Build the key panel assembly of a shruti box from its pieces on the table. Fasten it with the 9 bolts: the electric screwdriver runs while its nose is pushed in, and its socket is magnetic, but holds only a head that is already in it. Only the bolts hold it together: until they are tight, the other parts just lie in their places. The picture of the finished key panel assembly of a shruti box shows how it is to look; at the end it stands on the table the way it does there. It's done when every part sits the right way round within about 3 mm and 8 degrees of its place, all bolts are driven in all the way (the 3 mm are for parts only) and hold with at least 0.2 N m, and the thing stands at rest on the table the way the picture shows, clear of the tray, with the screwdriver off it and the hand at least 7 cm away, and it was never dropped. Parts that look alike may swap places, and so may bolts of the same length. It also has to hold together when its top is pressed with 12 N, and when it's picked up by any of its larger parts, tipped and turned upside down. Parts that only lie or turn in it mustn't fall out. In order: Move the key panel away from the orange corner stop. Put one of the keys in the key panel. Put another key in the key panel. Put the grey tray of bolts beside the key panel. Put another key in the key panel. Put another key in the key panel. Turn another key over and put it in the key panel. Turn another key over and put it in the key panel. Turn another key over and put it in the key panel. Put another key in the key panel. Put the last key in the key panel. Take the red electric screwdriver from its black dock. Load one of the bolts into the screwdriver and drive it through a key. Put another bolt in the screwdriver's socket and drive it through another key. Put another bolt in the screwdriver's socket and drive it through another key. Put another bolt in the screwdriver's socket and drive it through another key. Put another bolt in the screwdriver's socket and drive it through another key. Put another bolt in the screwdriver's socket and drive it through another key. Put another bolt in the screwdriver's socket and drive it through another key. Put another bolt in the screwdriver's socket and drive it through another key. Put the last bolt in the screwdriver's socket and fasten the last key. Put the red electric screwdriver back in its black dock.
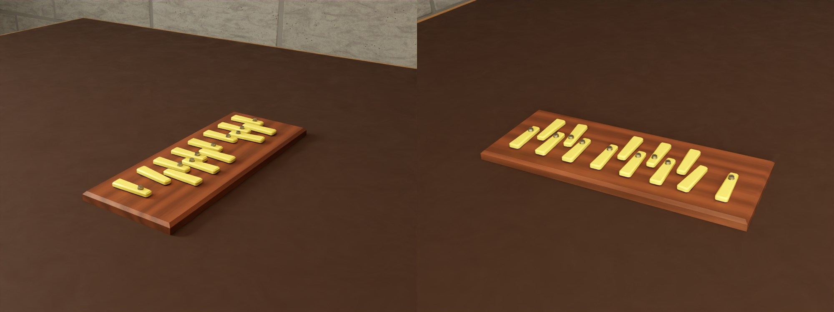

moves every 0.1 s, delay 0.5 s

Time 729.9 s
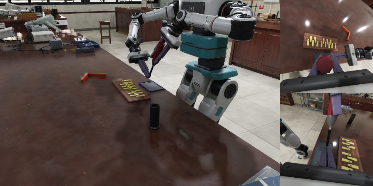C524 R514607550540562433414500448002e497536664 L519578535449583522455452575033e596526458

L500501501
L501499501
L501498500
L501498500
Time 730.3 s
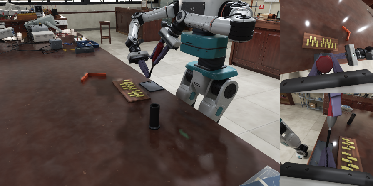C524 R514607550540563433414500448002e497536664 L519579535449583522455452575034e595527458

L501498500
hold
hold
hold
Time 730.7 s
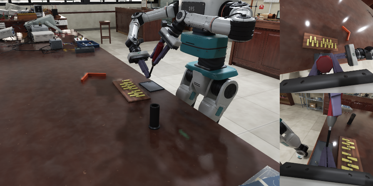C524 R514607550540563433414500448001e497536664 L519578535449583522455452575033e595526458

hold
hold
hold
hold
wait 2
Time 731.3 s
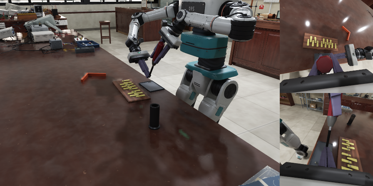C524 R514607549541562433414500448001e497536664 L519578535449583522455452575033e596526458

hold
R500500500499500500515
R500500499499500500513
R500500499500500500500
L500499500
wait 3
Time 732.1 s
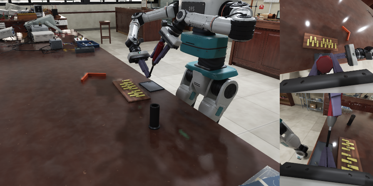C524 R514607549541561432414500448001e497536664 L519578535449583522455452575033e596526458

hold
hold
hold
hold
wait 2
